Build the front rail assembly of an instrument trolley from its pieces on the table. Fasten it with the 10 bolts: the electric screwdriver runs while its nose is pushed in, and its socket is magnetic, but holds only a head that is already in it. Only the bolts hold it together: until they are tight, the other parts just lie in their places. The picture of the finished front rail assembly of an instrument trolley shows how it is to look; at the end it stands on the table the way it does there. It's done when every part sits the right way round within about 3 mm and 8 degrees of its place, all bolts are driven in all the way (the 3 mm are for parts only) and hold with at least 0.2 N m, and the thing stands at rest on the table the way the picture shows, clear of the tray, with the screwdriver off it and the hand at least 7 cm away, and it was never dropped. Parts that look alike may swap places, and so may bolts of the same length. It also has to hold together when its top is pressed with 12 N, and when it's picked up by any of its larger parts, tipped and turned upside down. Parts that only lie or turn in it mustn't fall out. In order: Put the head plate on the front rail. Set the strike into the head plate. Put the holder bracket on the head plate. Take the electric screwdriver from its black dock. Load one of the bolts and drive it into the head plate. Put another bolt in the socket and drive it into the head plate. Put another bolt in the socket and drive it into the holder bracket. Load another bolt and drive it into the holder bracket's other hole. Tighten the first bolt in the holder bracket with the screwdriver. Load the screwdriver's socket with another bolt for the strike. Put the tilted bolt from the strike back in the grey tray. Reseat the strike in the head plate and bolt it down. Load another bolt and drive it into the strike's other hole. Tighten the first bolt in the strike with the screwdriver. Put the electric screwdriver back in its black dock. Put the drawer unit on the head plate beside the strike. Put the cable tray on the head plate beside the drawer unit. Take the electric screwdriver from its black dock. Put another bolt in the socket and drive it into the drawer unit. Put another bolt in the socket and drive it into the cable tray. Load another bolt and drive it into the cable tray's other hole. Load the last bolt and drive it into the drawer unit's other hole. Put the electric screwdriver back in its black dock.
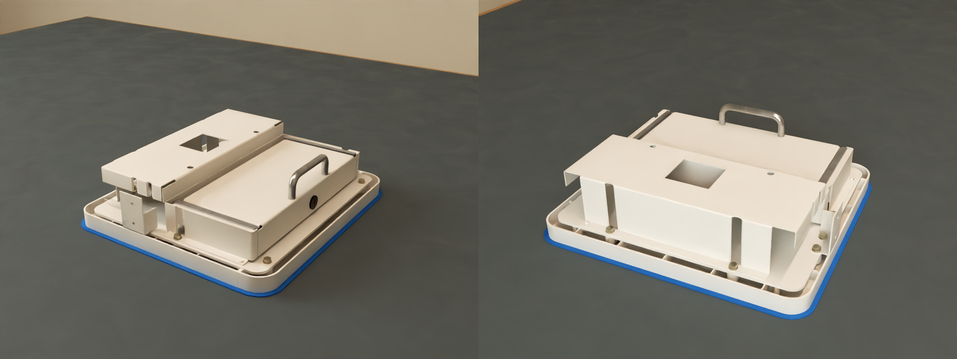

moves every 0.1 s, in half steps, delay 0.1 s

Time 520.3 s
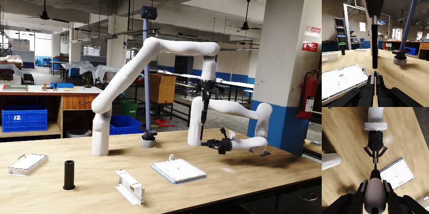C511 R566568601500600500497500400034e488491592 L568619601400506503503501600003e674577662

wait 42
L500500500500500500490
R497500501
R496504505499500497500
R496506505497500496500
R498504504
R500508500
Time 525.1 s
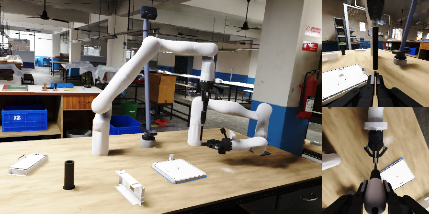C511 R566569601501600499497499400034e486489592 L568619601400506502503501600003e675578662

R500514500
R500518500
R500518500
R498520499
hold
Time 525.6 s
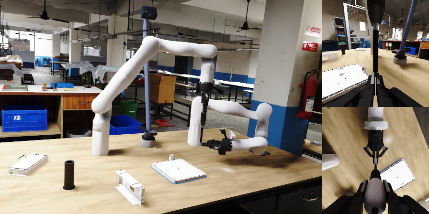C511 R566571602502600498497499400034e486489592 L569620601400506502502501600002e675577662

R500504500
R500492500
R500492500
R498496499
hold
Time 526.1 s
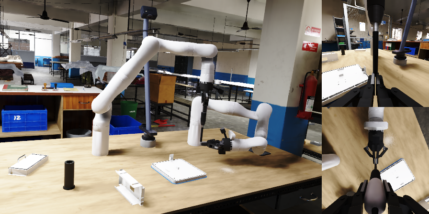C511 R566570601502600499497499400034e486489592 L568619601400506503503501600002e674577662

hold
hold
hold
hold
hold
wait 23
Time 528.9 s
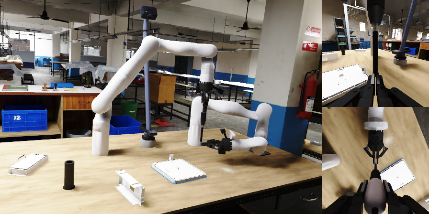C511 R566571601502600499497499400034e486489592 L568619601400506503503501600002e675578662

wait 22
L500500500500500500514
L500500500500500500503
hold
R500494500 L509500500
R499490502 L518500500
R493482497 L529498500504500500500
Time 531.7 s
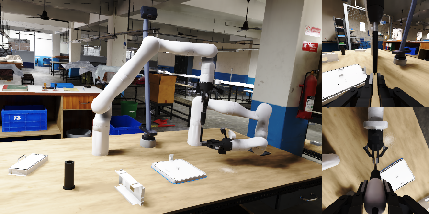C511 R565570601501600499497499400034e486489592 L569619601400506503503501600008e675578662

R482478491 L539498501510500498500
R457490479 L551498504524498491500
R432508470 L555500511540496486500
R421518462 L549502514548494483500
R421518462502500501500 L540502514550494484500
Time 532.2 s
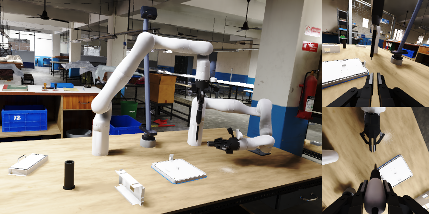C511 R557569597502600498497498400034e477484590 L580619602401511502500483599008e675568664

R420518464501500503500 L538502514550492484500
R418520463 L537500515550492484500
R418520463 L536500517550490484500
R421520462 L533502515550488484500
R431528467501500503500 L534502516548486483500
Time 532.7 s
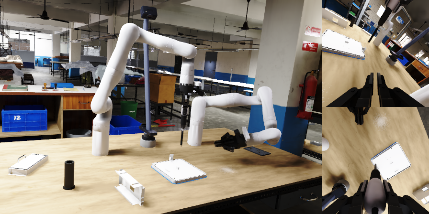C511 R535575588501600499497499400034e458475588 L591620606403525503487441580008e672549663

R449540476 L536500517548486483500
R469548485 L536500517547484485500
R487544494 L533502518545482484500
R496528498 L533502518546482482500
L533500518546480482500
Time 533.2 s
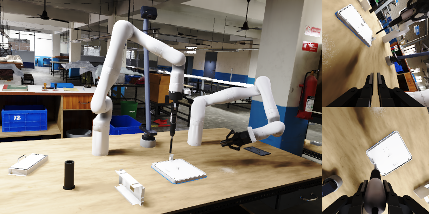C511 R523585582500600500497500400034e451473588 L601620611408539503467417544008e666532661

L533502518545478484500
L534502521545478484500
L533502520544478483500
L533500518544474483500
L533500520543472485500
